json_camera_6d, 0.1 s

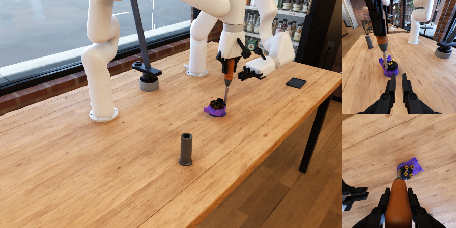R 241 -195 1155, 1 87 50, -90 23 -38, 35. L 337 -178 1291, -87 41 -26, -45 -48 75, 13. Camera 645, 0 -86 -51
{"right": {"position": [0.241, -0.195, 1.155], "rotation": [0.445, 0.444, -0.778, -0.895, 0.231, -0.381], "gripper": 0.035}, "left": {"position": [0.337, -0.178, 1.291], "rotation": [-0.187, -0.775, -0.604, -0.454, -0.477, 0.753], "gripper": 0.013}}

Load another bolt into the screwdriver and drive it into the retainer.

{"right": {"position": [0.240, -0.189, 1.160], "rotation": [0.438, 0.452, -0.777, -0.899, 0.229, -0.374], "gripper": 0.000}, "left": {"position": [0.337, -0.178, 1.291], "rotation": [-0.186, -0.775, -0.604, -0.454, -0.477, 0.753], "gripper": 0.013}}
